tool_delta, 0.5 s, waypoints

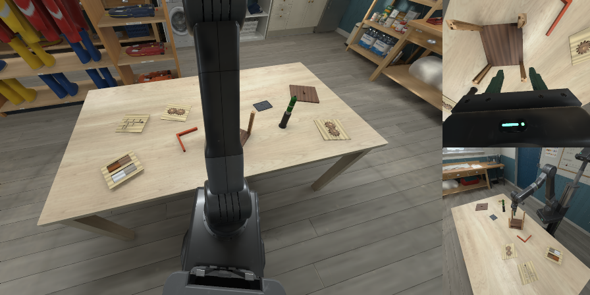R 6 492 663, 0 100 -1, -87 0 49, 55. Base. Camera 743, 0 81 59, 100 0 0

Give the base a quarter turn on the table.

R486491502500499502500
